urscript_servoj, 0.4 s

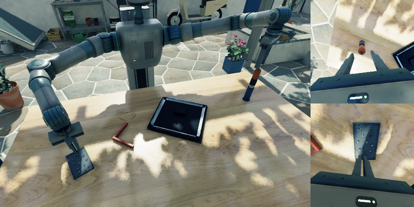R joints 91 52 -99 76 -86 90 9, 649 -456 45, -13 -3 -99, 25 -97 0, 8. L joints 133 77 -114 87 -82 108 38, 494 634 267, 0 -1 -100, 49 -87 0, 66. Torso joints 592. Base. Camera 1224 -180 743, -74 17 -64, 25 97 -3
servoj([1.5828, 0.8992, -1.7193, 1.3236, -1.5042, 1.5694, 0.1657]) # right
rq_move(239) # right
servoj([2.3126, 1.3494, -1.9953, 1.5138, -1.4249, 1.8809, 0.6605]) # left
rq_move(123) # left
set_torso([0.592])
set_base([0.000, 0.000, 0.0000])

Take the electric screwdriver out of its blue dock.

rq_move(237) # right
servoj([2.2951, 1.3594, -1.9982, 1.5239, -1.4395, 1.8605, 0.6667]) # left
